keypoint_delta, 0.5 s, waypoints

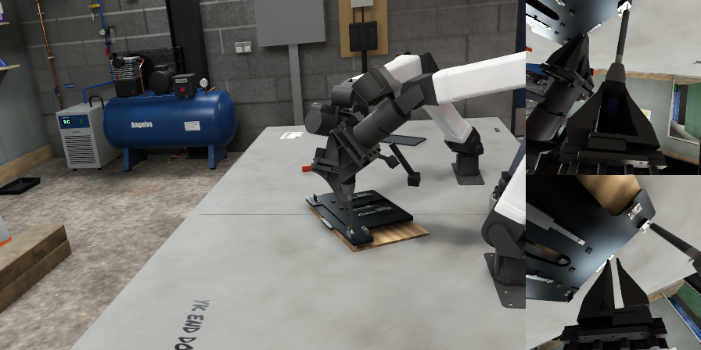R 152 463 1119, -28 94 -21, -26 -29 -92, 11. L 144 373 1037, -64 63 44, -57 -1 -82, 30. Camera 540, -3 32 95, 100 10 0

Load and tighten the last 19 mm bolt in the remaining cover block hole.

R500500501 L500500501505501508494501492
